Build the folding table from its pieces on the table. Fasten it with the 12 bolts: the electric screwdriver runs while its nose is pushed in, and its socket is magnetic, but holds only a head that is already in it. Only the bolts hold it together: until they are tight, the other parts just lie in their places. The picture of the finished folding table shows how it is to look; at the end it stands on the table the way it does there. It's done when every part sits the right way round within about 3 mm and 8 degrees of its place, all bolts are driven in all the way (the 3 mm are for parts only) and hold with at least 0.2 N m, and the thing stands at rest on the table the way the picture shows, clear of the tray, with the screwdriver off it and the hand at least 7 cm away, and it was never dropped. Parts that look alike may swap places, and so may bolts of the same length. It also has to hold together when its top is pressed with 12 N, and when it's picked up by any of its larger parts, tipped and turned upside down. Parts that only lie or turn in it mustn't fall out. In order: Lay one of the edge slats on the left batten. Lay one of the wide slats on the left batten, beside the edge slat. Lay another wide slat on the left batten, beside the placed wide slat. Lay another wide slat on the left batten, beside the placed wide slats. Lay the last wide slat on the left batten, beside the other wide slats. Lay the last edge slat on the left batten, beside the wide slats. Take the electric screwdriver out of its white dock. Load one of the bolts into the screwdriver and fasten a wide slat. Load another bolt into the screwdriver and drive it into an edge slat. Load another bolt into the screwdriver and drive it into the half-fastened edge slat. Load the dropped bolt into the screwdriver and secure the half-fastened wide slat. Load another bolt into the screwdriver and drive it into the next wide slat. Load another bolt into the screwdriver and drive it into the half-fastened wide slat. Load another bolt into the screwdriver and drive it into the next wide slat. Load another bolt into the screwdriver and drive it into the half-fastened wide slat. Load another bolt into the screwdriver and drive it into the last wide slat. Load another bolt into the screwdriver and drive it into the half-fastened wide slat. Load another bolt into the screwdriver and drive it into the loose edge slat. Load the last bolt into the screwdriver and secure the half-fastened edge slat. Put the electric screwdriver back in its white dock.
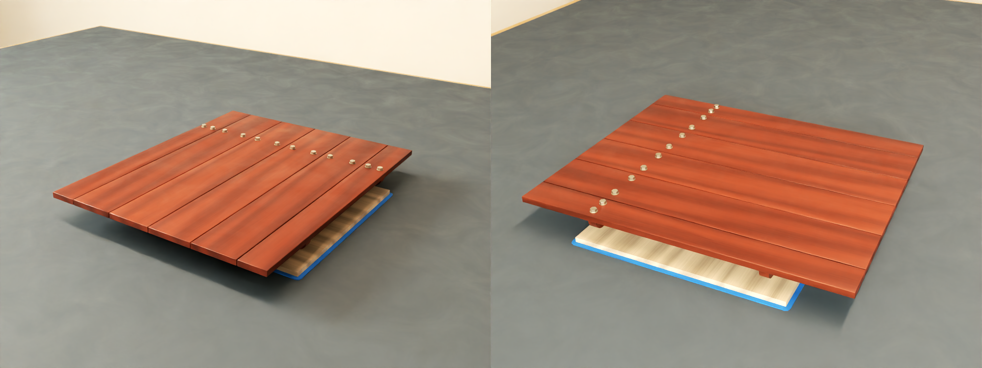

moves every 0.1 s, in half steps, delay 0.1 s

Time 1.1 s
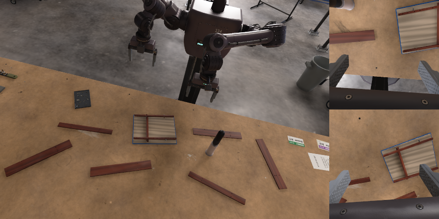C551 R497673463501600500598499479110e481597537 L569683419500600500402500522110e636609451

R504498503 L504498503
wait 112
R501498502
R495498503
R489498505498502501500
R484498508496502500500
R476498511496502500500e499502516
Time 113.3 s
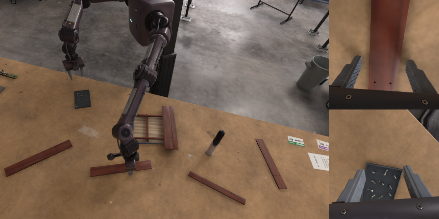C551 R394740497500600500583501555060e403646567 L491764361500600500482500598070e503668436

L502502508
L503500507e504498498
hold
hold
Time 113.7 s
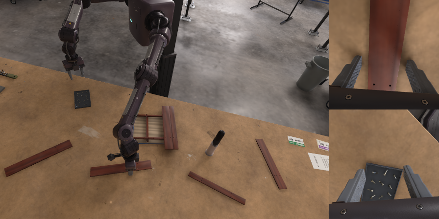C551 R394740497500600500583501555060e403646567 L491764361500600500482500598070e504667435

hold
hold
L503500507497500499471
hold
hold
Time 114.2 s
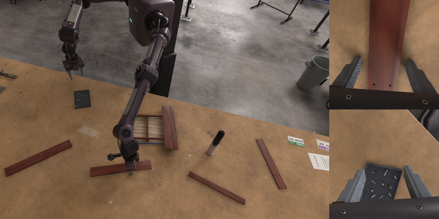C551 R394740497500600500583500555060e403646567 L491764361500600499482501598070e505666435

hold
hold
hold
hold
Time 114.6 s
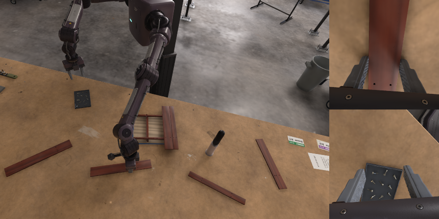C551 R394740497500600500583501555060e403646567 L491764362500600500482500598047e505666435

hold
L501502502500500500493
L501502502500500500504
hold
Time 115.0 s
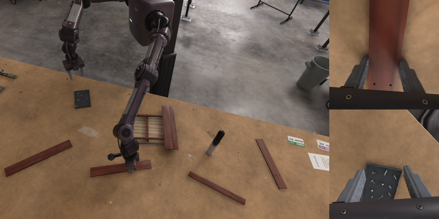C551 R394740497500600500583501555060e403646567 L491764361500600500482500598047e504667435

hold
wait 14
L503498505
L503490505
L502476508498502501500e516470488
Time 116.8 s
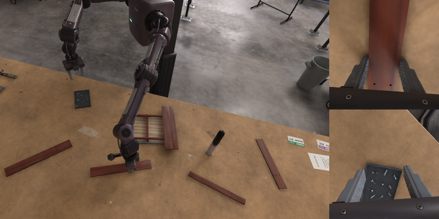C551 R394740497500600500583500555060e403646567 L491764361500600500482500598047e504666435

L500458518498508501500
L496452539500516500500
L489456561502526499500
L480462576500536500500
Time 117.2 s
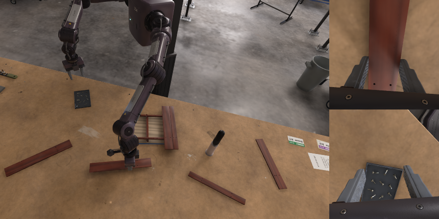C551 R394740497500600500583500555060e402646567 L490755368501600499494501600047e520653430

L475468587500546500500
L470472596503552501500
L467472604503556501500
L467470608500556500500
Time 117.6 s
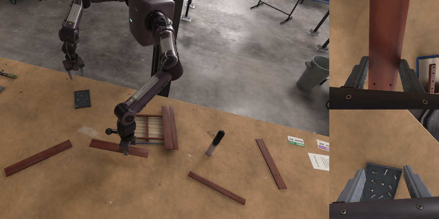C551 R394740497500600500583500555060e403646567 L484750385500600499527501596047e536647432

L470470605502554499500
L470474600502552499500
L470476596502552499500
L471476593503552501500
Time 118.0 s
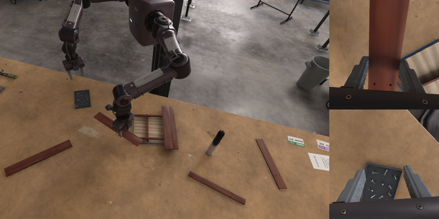C551 R394740497500600500583500555060e403646567 L477744407500600498564501577047e541646433

L475474589501548502500
L481476577500540500500
L486484555502528499500
L491492533502516499500
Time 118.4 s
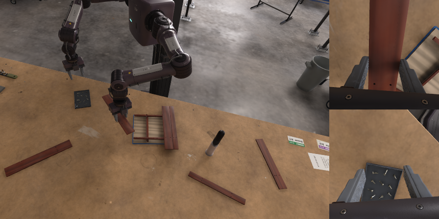C551 R394740497500600500583500555060e403646567 L471739426500600499587501549047e541646433

L496496515
hold
hold
hold
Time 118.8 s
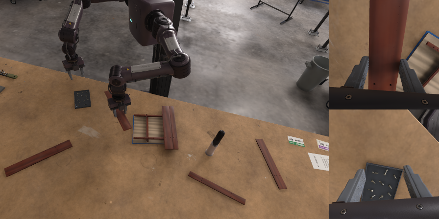C551 R394740497500600500583500555060e403646567 L471738427500600500588500547047e541646433

hold
B500500503
B498501513
B496503530
B495505546
